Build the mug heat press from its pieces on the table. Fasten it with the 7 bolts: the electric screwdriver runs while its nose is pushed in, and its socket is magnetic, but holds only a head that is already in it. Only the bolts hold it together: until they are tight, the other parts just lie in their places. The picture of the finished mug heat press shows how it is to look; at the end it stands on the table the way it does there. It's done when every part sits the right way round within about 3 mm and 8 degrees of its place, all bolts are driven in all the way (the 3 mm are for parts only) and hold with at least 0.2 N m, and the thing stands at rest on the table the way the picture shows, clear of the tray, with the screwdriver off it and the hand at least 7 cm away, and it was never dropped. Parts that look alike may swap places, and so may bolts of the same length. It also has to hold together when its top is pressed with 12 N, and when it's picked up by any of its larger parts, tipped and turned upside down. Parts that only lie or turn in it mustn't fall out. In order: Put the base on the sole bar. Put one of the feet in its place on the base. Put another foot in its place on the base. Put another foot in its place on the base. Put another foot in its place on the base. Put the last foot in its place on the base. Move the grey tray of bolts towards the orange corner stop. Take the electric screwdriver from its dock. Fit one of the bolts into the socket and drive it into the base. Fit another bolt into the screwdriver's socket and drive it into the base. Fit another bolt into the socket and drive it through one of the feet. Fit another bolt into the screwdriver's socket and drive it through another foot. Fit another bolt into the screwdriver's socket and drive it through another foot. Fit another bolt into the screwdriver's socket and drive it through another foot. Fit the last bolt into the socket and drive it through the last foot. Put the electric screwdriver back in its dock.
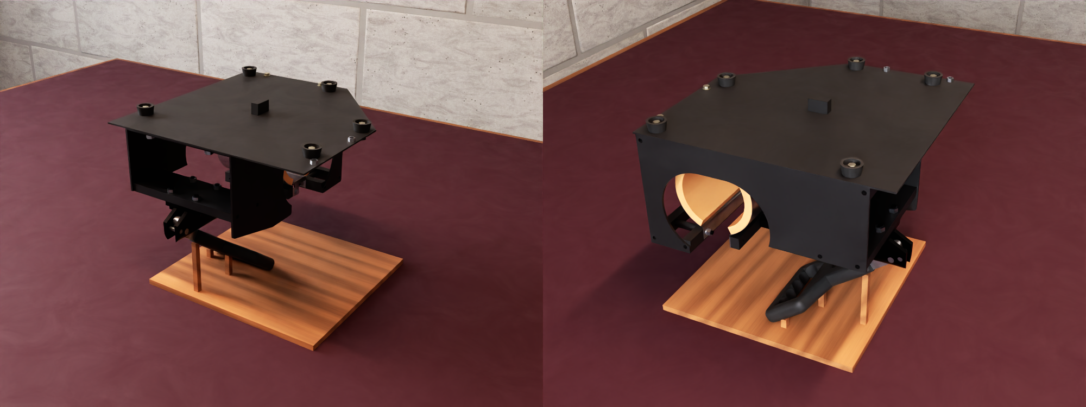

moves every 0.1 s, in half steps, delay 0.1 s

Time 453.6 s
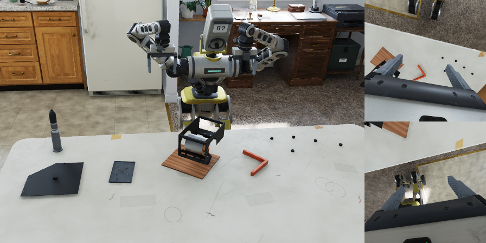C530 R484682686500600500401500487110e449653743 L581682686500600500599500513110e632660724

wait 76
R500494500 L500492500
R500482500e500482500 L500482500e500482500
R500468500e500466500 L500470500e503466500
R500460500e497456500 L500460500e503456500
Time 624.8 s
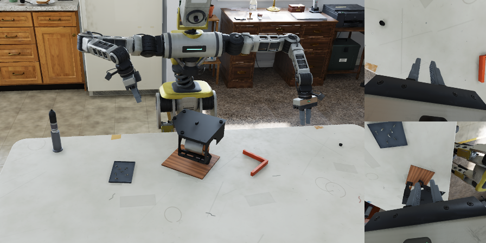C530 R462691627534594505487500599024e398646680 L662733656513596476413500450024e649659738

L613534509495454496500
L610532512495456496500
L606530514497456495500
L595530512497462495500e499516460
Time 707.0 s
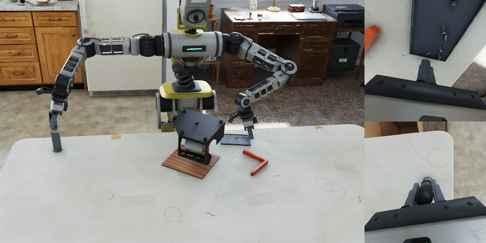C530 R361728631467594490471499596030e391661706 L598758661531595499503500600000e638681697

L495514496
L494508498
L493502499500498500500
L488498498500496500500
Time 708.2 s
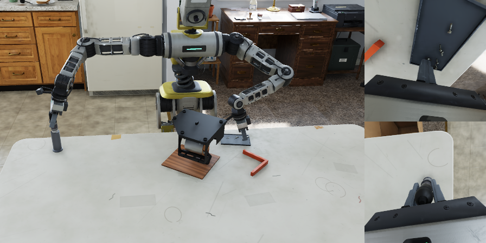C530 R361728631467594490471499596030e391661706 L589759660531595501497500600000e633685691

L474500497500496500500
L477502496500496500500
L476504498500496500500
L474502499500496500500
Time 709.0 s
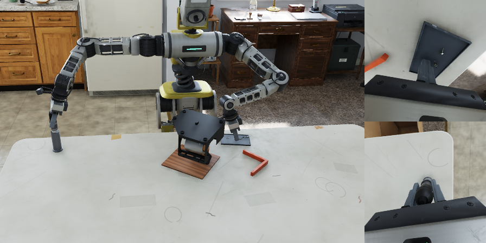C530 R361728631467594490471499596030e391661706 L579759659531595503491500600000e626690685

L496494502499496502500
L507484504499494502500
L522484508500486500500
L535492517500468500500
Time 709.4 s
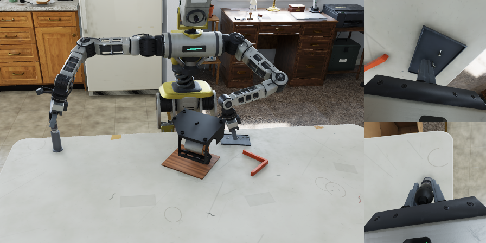C530 R361728631467594490471499596030e391661706 L577758659531595503488500599000e626690684

L548500527502450501500
L560502535500436500500
L561502536501434498500
L554502535500440500500
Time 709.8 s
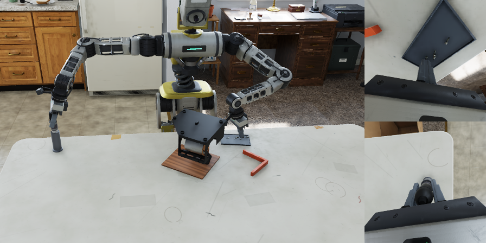C530 R361728631467594490471499596030e391661706 L587757665527595513455500589000e633688693

L544504529500450500500
L532502521500464500500
L518502513500480500500
L508500506
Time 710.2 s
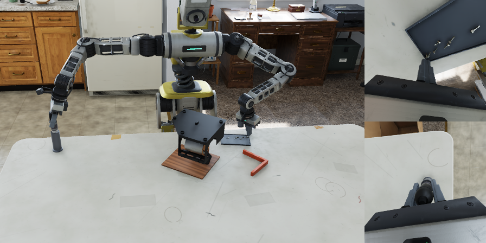C530 R361728631467594490471499596030e391661706 L597757671521595523426500567000e639685702

hold
L500500500500500500500
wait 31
L498504499
L497510500
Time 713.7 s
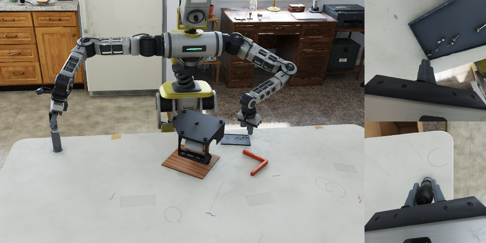C530 R361728631467594490471499596030e391661706 L598757672520595523423500564000e640685704

L497512500
L499508502
L498504499
L494502495
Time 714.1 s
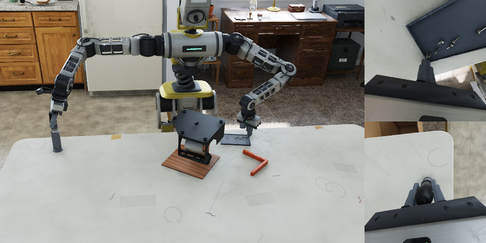C530 R361728631467594490471499596030e391661706 L597759672520595523423500564000e639685703

L491500489
L490498487
L490498487
L492500485
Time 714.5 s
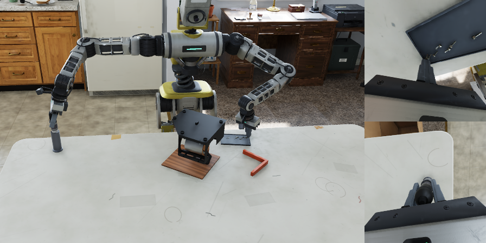C530 R361728631467594490471499596030e391661706 L596759670520595523423500564000e638686701

L490500484
L490500484e490500481
Re500508503 L490500484
L489500483
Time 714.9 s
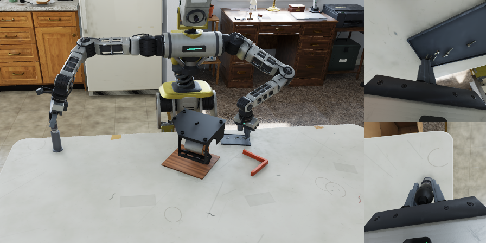C530 R361728631467594490471499596030e391661706 L594759666520595523423500564000e636687698

L490500484
L490500484
L492500488
L495500493
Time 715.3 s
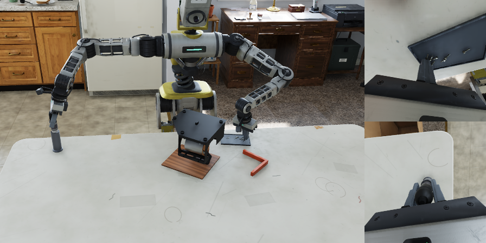C530 R361728631467594490471499596030e391662706 L591759663520595523423500564000e634688695

hold
hold
hold
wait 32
L500494503502510501500
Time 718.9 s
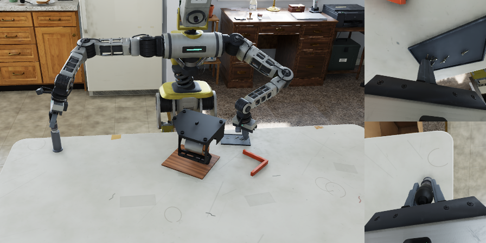C530 R361728631467594490471499596030e391662706 L591759662520595523423500564000e634689694

L499488504503522500500
L494490508501536498500
L485496511500548500500
L484502510500544500500
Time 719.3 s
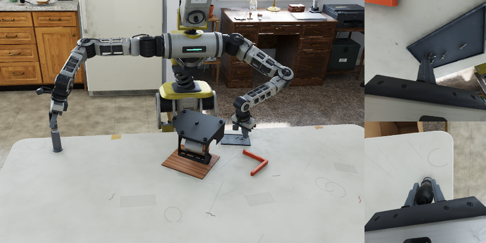C530 R361728631467594490471499596030e391662706 L590758664523595521434500575000e634688694

L488506508500534500500
L492508504500520500500
L494510500
L494510498499502502500
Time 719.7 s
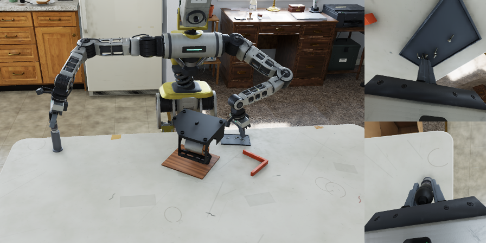C530 R361728631467594490471499596030e391662706 L588758665528595514456500590000e633688692

L490506497498502506500
L487502494496504507500
L484502491496504507500
L479504490497506510500
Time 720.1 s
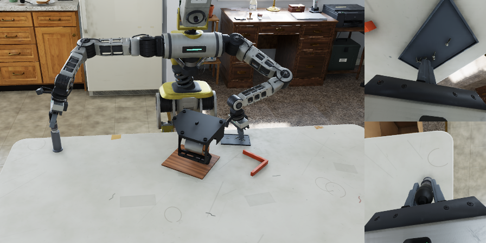C530 R361728631467594490471500596030e391662706 L586760664525596512458500591000e633689692

L478504489495508512500
L478504489494508513500
L478502489494510516500
L478502489494510516500e505492507
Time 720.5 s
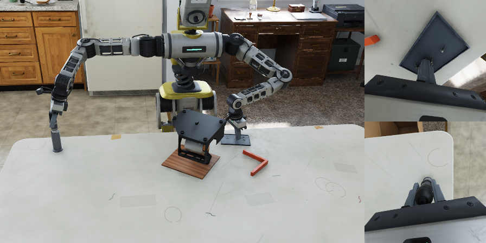C530 R361728631467594490471500596030e391662706 L581760662518598507462500593000e633689693

L478502489494510516500
L482502490495508512500
L488500493498506509500
L495492496
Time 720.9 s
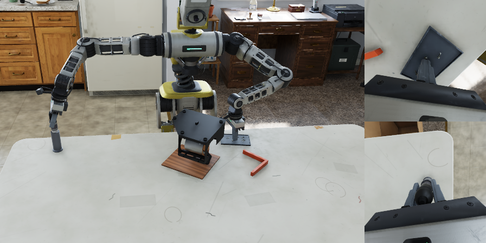C530 R361728631467594490471500596030e391661706 L577760660508600503469500595000e633688694

L506486502
L520486507502490491500
L535490511507480482500
L545496515509474476500
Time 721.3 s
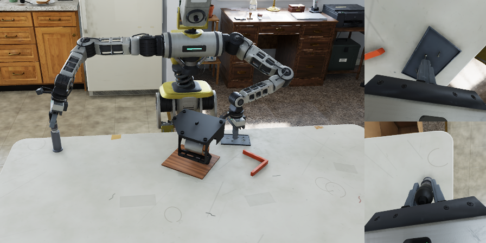C530 R361728631467594490471499596030e391661706 L578758660508600503468500595000e634687694

L550500518511472475500
L544500516511476478500
L532500511509482484500
L516500506505490491500
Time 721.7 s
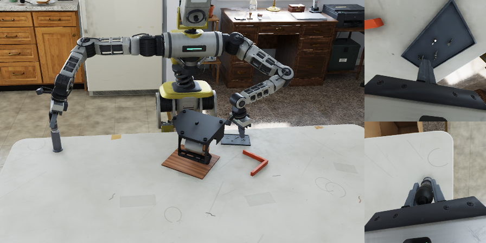C530 R361728631467594490471499596030e391661706 L587757664523596513450500587000e634687694

hold
hold
hold
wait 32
L504502498500498500514
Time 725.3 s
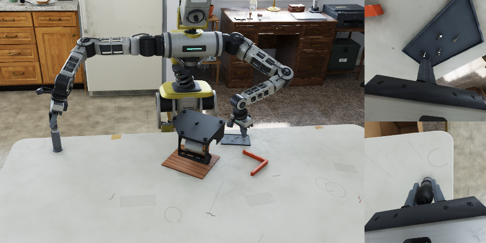C530 R361728631467594490471499596030e391661706 L589757665526595516447500585000e634687694

L511504493499492504510
L515504489496488507513
L513502488494486508500
L511502491495488506500
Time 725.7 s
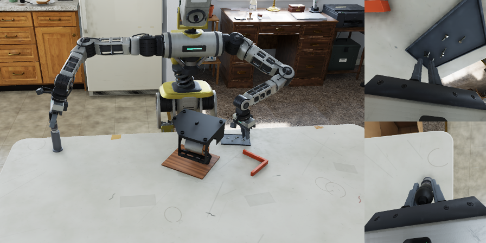C530 R361728631467594490471499596030e391661706 L592758663522596516442500581016e635686695

hold
L503506500
L500510500
L500510497
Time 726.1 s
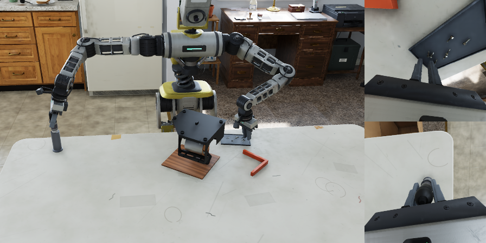C530 R361728631467594490471499596030e391661706 L593759662519597515438500579016e636686697

L500506497
L497502497499502502500
L492502494499504502500
L489502491499508502500
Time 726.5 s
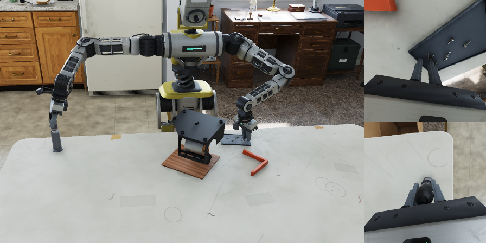C530 R361728631467594490471499596030e391661706 L592760662519597515439500579016e636686697

L489500491497510503500
L488500490496514505500
L485500490496520505500
L484500491498522506500
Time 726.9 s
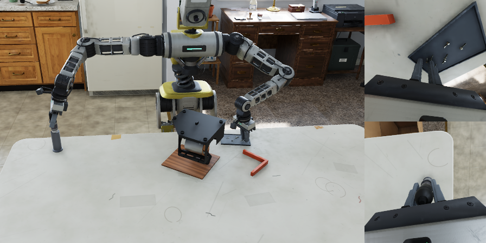C530 R361728631467594490471499596030e391661706 L590760659518598511446500584016e635687696

L487500494499520504500
L491498495499514504500
L497490500498508506500
L503482503496506507500
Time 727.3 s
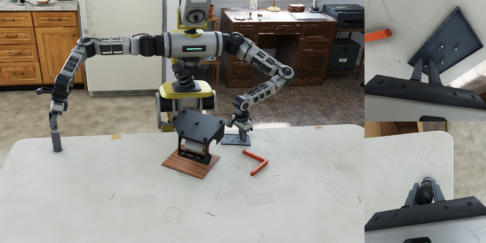C530 R361728631467594490471499596030e391661706 L587760658515599508458499591016e635687695

L506480502495506509500
L506482502496504507500
L504490501
L501496498499500502500
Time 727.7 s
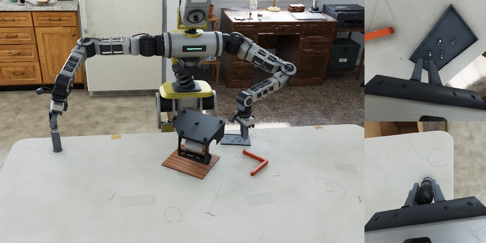C530 R361728631467594490471499596030e391661706 L588756659510599504461500592016e638684699

hold
L500500500
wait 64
R501498498
R501488498 L497500500502488501500
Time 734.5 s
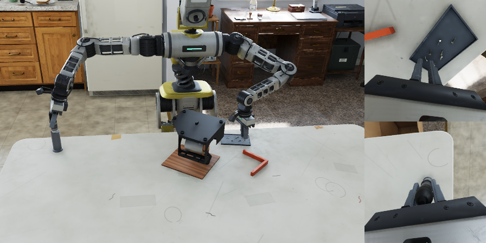C530 R361728631467594490471499596030e391661706 L588755659510599504461500592016e638684699

R500472500e499508507 L494500500502474501500
R500446500500500500500 L489498504499454502500e497504497
R500426503e501506508 L482496509499434502500
R502414501 L478496508499416502500
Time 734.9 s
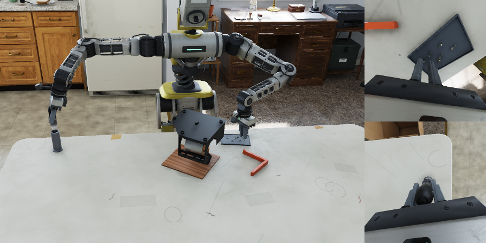C530 R361722631467594490470500596030e391662707 L587755659508599506444500583016e638684699

R502414501 L475498508499406502500
R514414493500498500500 L474496507497402500500
R527420481500494500500 L472494508497402500495
R546440461502488501500 L474496507497402500500
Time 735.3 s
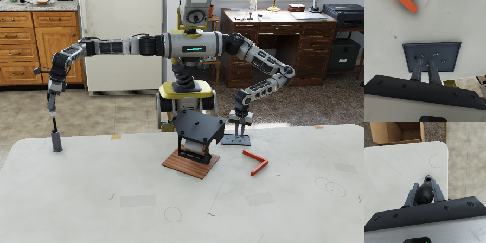C530 R363702630468594489469500595030e391662707 L581754661502600508402500522015e637688700

R566464440502484501500 L475496505497402500500
R584478432500482500500 L475496505498402499500e495514503
R592480434500480500500 L475496505498402499500
R594476438500480500500 L475498505498400499500
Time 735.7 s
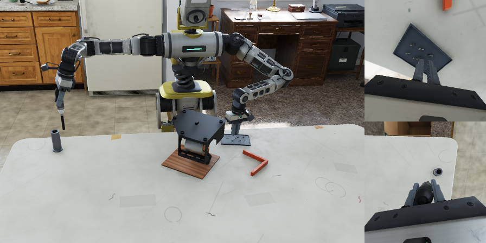C530 R378694618469594486458499591030e392658697 L575753662497600506412500452011e636691701

R593474440498480499500 L476498506498400499500
R594476441498480499500 L476498506498402499500
R600478443500480500500e525474440 L478496508498402499500
R605476450500480500500 L482502506500408497500
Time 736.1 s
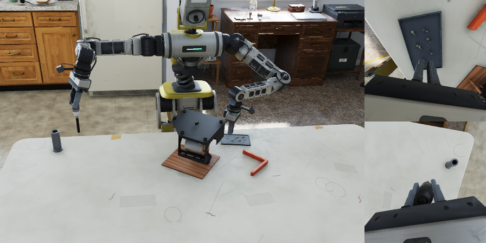C530 R398690605471594482445500584030e395655685 L570753663495600501467500406011e633696702

R606474458500480500500 L483510504500418497500
R606476464500480500500 L487520502501444498500
R608476465498480499500 L492524501500470500500
R612478469498480499500 L497518500
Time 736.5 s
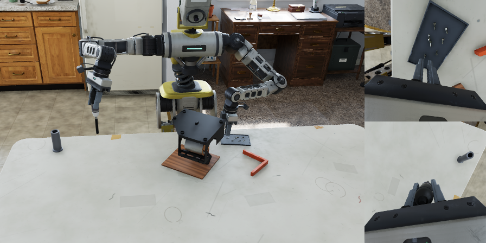C530 R421685596474594478433499574030e402650672 L567755664497600500518500402011e630702704

R614480473500480500500e545474446 L500508500
R615480479500480500500 L500502500500500500500
R614478483500480500500
R613478490500480500500
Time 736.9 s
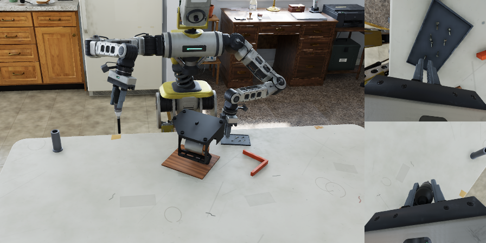C530 R446680591478594474423500564030e411645661 L567757664496600499520500402011e629703704

R613478496500480500500
R615478506500480500500
R616476514498480499500
R614472523498480499500
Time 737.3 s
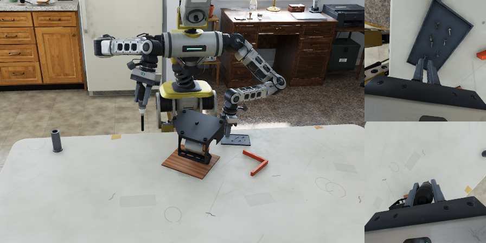C530 R470676591482594471414499552030e424641651 L567757664497600499520500402011e629703704

R612468529500480500500e562470476
R609468535500480500500 Le504496495
R606468539500480500500
R602470544500480500500
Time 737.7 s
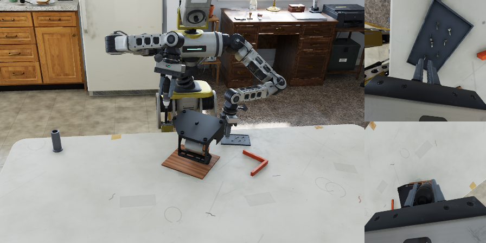C530 R494670598486594468408499538030e437636645 L567757664497600499520500402011e629703704

R601472548500480500500e562462495
R601476548501480498500e562458500
R596478547501480498500
R588480545500482500500
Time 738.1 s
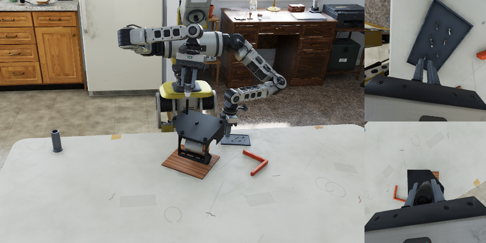C530 R516664608491594467403499524030e451628644 L567757664496600499520500402011e629702704

R577482542498486499500
R558484533498490499500
R539488522500492500500
R519494511
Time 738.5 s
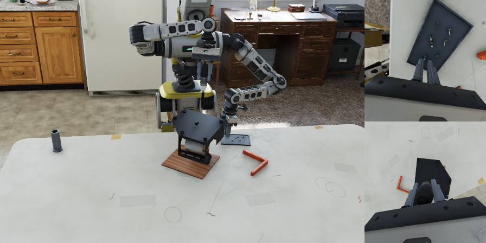C530 R531661616495594466401500515030e463625644 L567757664496600499520500402011e629702704

R507498504
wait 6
R500498500
hold
hold
hold
